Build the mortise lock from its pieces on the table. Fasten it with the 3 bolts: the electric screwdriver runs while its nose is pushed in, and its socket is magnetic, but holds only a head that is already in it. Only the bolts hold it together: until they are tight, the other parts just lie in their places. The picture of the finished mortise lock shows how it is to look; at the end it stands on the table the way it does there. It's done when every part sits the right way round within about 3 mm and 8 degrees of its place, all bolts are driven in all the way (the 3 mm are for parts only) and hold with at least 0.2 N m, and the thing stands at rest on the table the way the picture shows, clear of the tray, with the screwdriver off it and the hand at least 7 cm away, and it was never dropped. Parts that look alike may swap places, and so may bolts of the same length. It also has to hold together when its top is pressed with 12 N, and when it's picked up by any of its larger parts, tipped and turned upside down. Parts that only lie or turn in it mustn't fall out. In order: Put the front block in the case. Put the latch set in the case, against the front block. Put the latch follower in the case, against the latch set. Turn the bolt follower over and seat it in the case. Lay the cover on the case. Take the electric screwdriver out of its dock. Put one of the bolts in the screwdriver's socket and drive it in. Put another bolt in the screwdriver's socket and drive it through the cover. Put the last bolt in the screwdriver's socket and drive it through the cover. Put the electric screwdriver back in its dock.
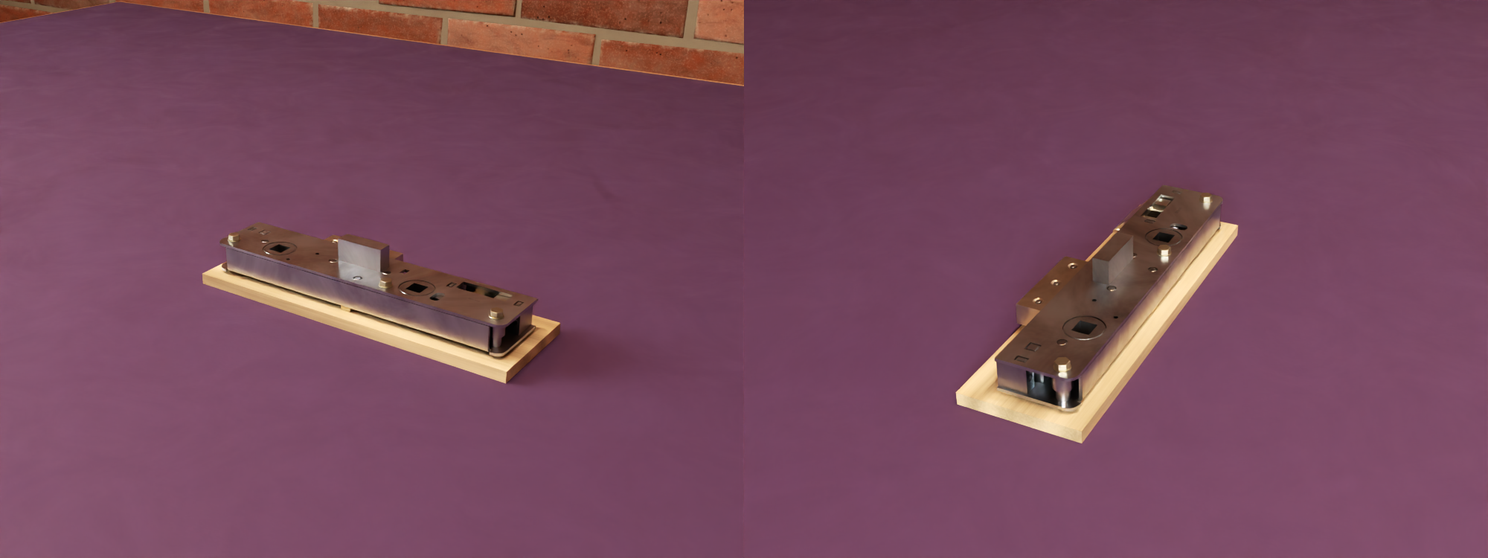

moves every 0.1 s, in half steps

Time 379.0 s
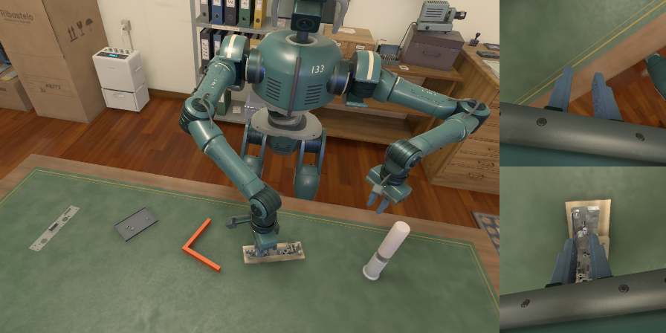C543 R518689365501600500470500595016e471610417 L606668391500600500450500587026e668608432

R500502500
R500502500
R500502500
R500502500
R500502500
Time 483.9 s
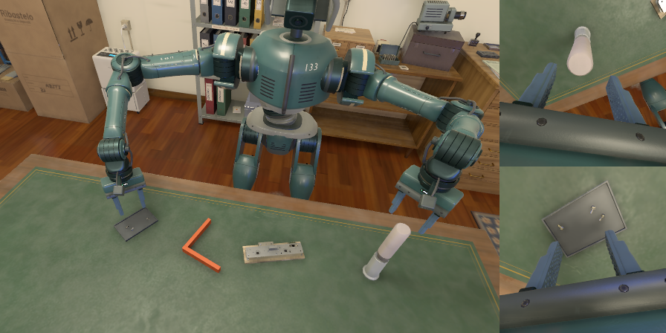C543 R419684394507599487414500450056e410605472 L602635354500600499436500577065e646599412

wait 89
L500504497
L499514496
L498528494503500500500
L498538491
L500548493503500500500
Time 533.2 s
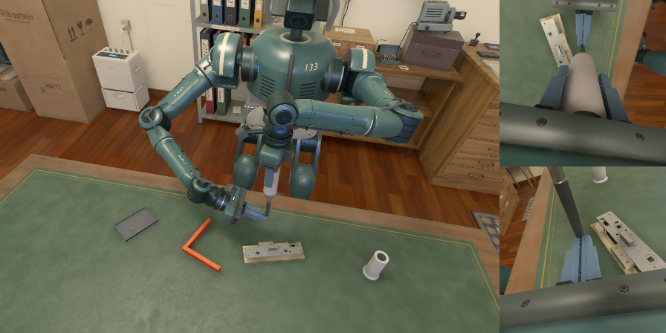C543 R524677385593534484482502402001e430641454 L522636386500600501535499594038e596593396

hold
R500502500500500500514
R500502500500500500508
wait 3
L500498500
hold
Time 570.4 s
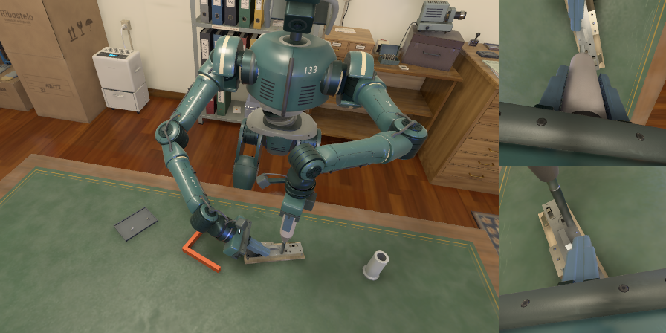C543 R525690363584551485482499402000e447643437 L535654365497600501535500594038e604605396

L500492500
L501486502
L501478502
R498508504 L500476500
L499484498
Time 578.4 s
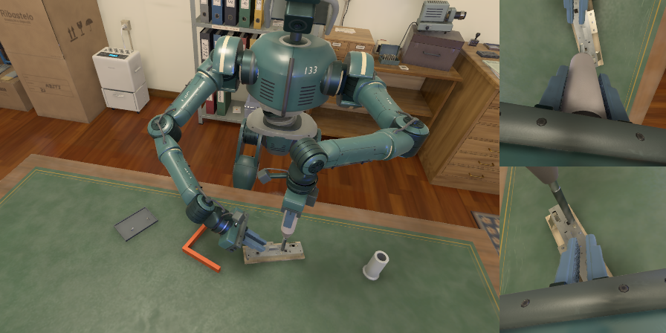C543 R519682364581557486478506403010e440636438 L535650365497600502535499594038e604603396

R400470526538522522500
R394482528539524523500
R391492531539526526500
R391496528537528527500
R395498525536532526500
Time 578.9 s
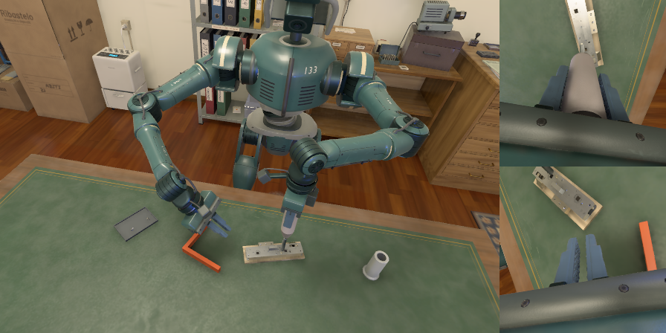C543 R492677371563577492453530417010e427622444 L535650365497600502535499594038e604603396

R393500524535532527500
R390502526530534527500e475460521
R389504525529536529500
R391504523527536530500
R392506522526536528500
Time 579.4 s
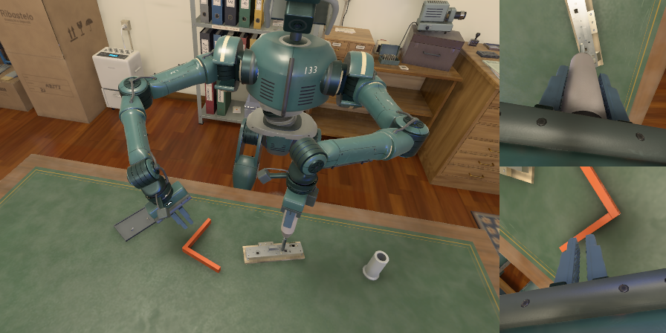C543 R463677378541591498422534447010e420613450 L535650365497600502535499594038e604603396

R392508522523538531500
R392512522521540532500
R392516525518540531500
R391522528515538531500
R396530527513538531500
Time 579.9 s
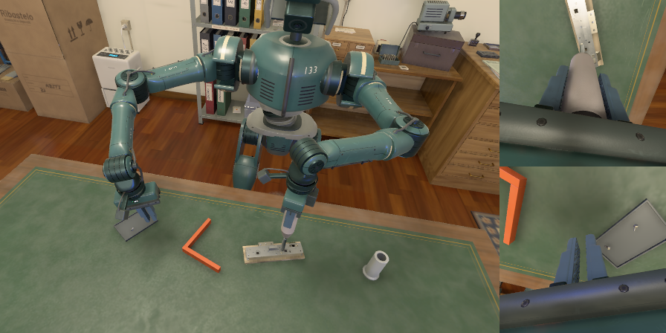C543 R434681384515599506403516484010e417609454 L535650365497600502535499594038e604603396

R408540523510534527500
R433550517505524521500e502506496
R461550511502514513500
R484536505500506507500
R497520502
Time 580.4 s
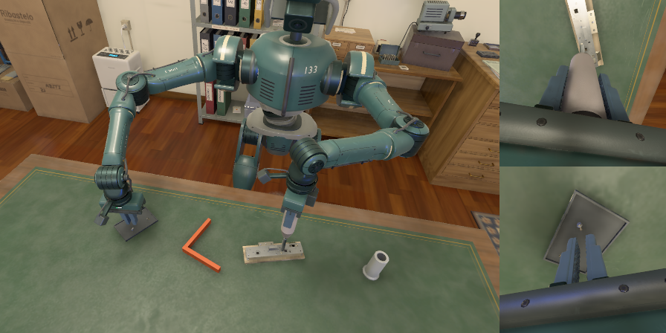C543 R419693388501600509400501504010e418611454 L535650365497600502535499594038e604603396

R500506500
hold
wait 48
R500502500
R500504500
R502506499
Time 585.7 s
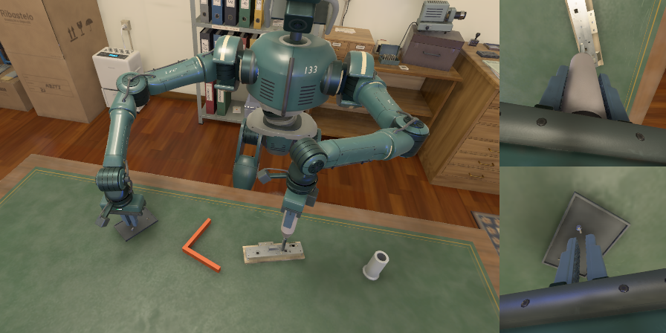C543 R419694388501600509400500504010e418612454 L535650365497600502535499594038e604603396

R502506499
R502506499
R500506500500498500500
R500506500
R500504500
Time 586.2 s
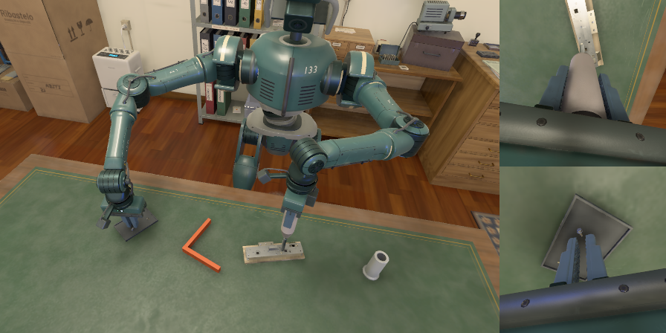C543 R419695388501600509400500503010e418613453 L535650365497600502535499594038e604603396

R500502500
R500502500
R500504500
hold
R499502498
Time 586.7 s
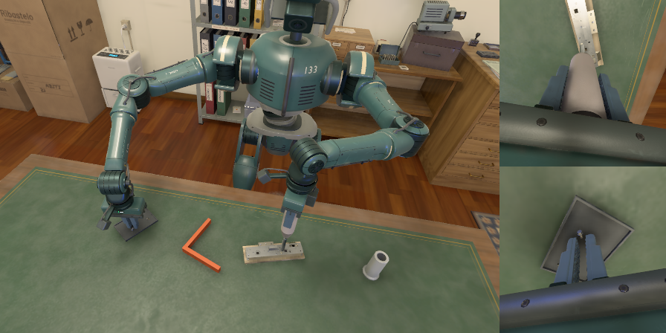C543 R419696388501600509400500503010e419613453 L535650365497600502535499594038e604603396

R499502498
R500504500
R501504502
R501504502
R501504502
R500500500
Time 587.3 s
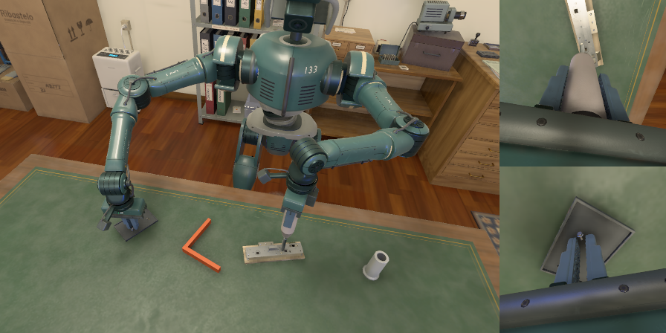C543 R419697388501600509400500503010e419614452 L535650365497600502535499594038e604603396

hold
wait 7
R501500502500500500497
hold
hold
hold
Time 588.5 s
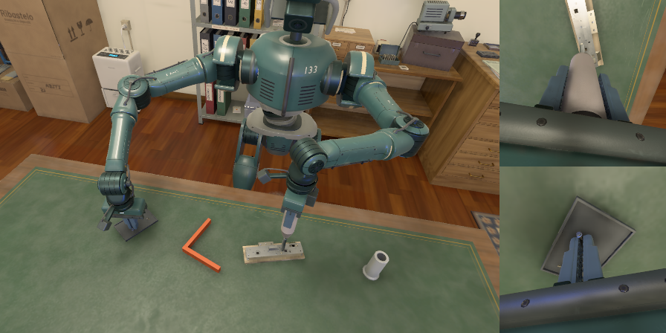C543 R419697388501600509400500503004e419614452 L535650365497600502535499594038e604603396

R498500501500500500495
hold
hold
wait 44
R500498500 L500496500
R500492500 L500492500
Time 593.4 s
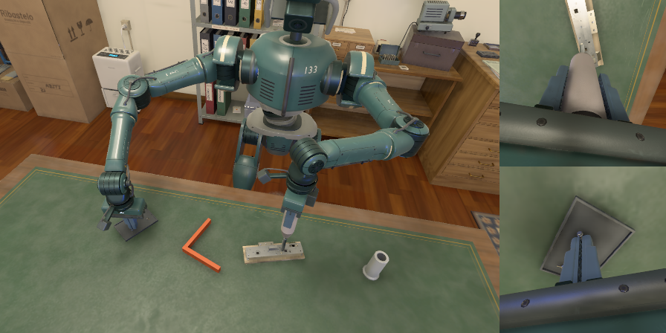C543 R419697388501600509400500503001e419614453 L535650365497600502535499594038e604603396

R501482502499500498500 L498486501
R508466501498496497500 L495472504500494500500
R520452500498490491500 L489460508500486500500
R550452498495478479500 L480452517500474500500
R580460498490466465500 L473454525499462498500
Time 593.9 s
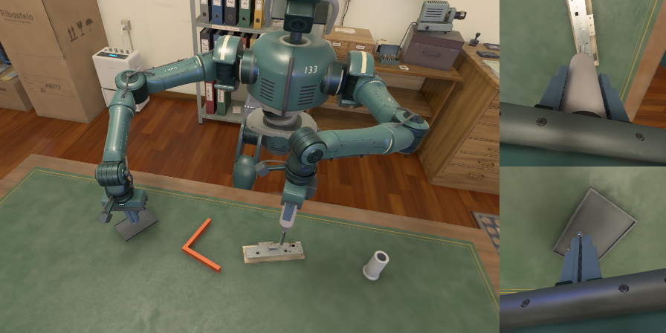C543 R424688388507599507400508495001e417610456 L533643366497600502525499597038e602599396

R598472498486460461500 L470458527499454498500
R600482498482458459500 L467464529500454500500
R600488498478458459500 L467470526500454500500
R599490497476460461500 L467474526500452500500
R599494497473462463500 L466474528498452501500
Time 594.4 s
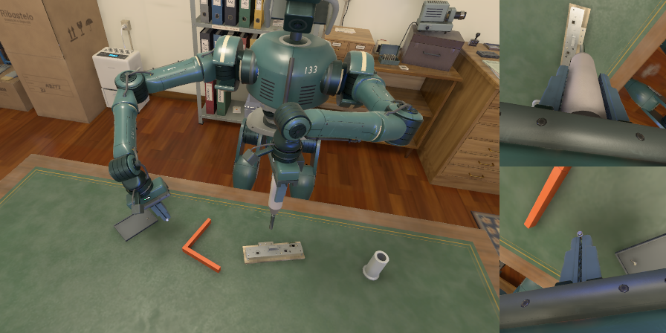C543 R450683387540591499418536456001e415614459 L524635374498600500483499599038e596594396

R600498498470462463500 L467476529498452501500
R600500501467464462500e502524506 L467482529500452500500
R598500502464466464500 L467484529500454500500
R596500499462468466500 L469486528500454500500
R595500497460470465500 L470490530500452500500
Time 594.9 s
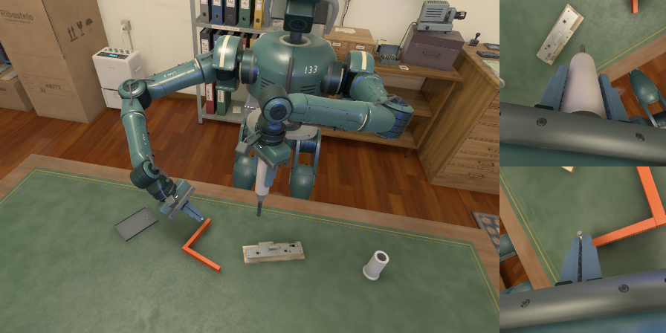C543 R476682387569572492451538422001e416621460 L516630381498600498443500582038e589590397

R594498496458474466500 L470498530500452500500
R593498498454476467500 L470506527498456501500
R592498500452478468500 L477516519498468501500
R590502501453482470500 L488522511501480502500
R574502500461486474500 L495522504501490502500
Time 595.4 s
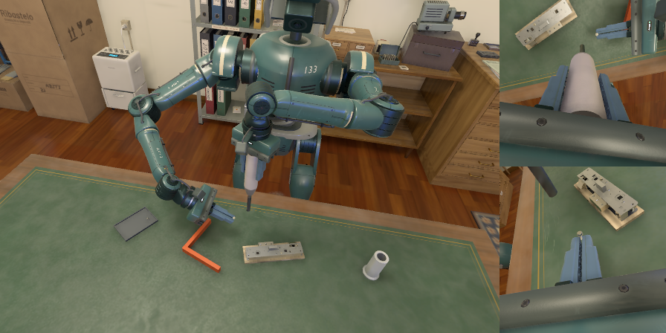C543 R501682386588544485478512403001e422636460 L509633387498600497419500559038e584591398

R554500500470490483500 L499514498
R527500500484496492500 L500506500
R510500500
hold
R501500502500500500500
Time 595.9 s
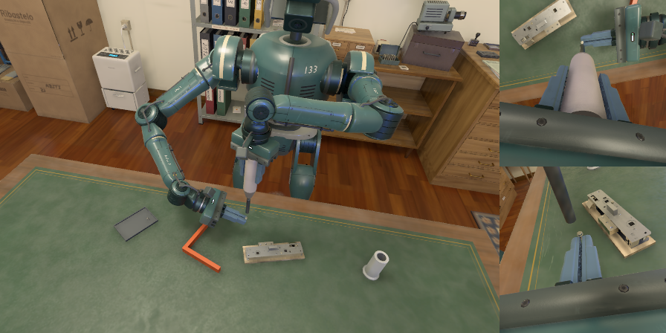C543 R508682386592535483482500402001e425642460 L509636387497600497418499558038e584592397

hold
R498500501 L500496500
hold
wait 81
R500498500
R501496502
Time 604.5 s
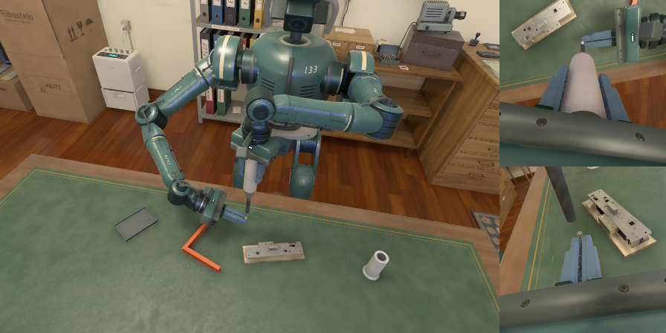C543 R508682386592535483482500402001e425642460 L509636387497600497418499558038e584592397

R501492502
R501492502
R501492502
R501494502
R500494500498500501500
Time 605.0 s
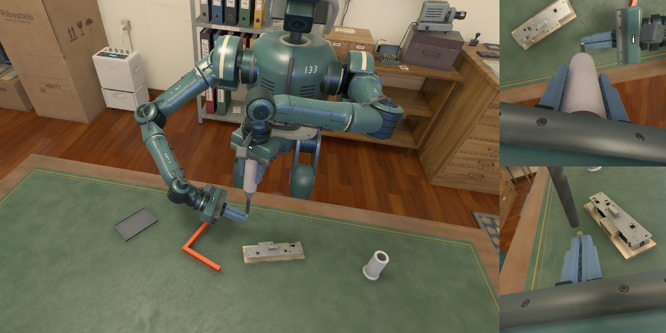C543 R508680387592535483482500402001e424641460 L509636387497600497418499558038e584592397

R500494500
R501494502
R500492503
R500490503
R501492502
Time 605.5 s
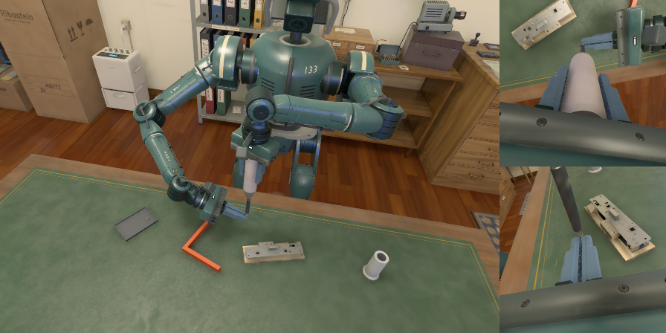C543 R508679387592535483482499402001e423640461 L509636387497600497418499558038e584592397

R503494500
hold
R500496500
hold
hold
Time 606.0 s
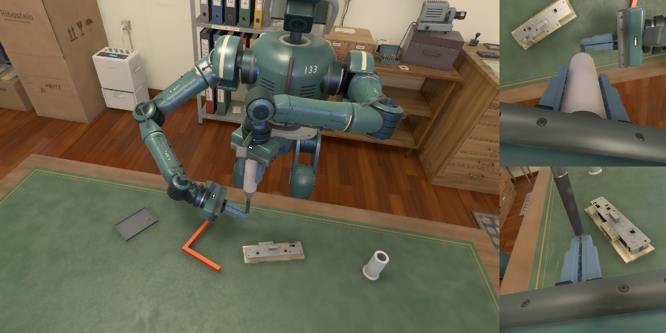C543 R508678387592535483482499402001e423639461 L509636387497600497418499558038e584592397

R500498500
hold
R500496500
R501496502
R500498500
R500500500
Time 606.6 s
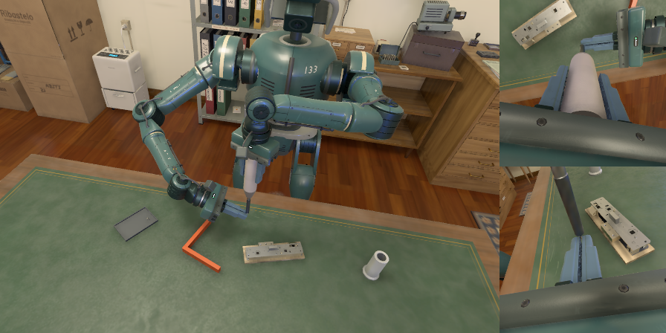C543 R508677387592535483482499402001e423639461 L509636387497600497418499558038e584592397

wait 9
R502498499
hold
hold
R501498502
hold
hold
R498498501
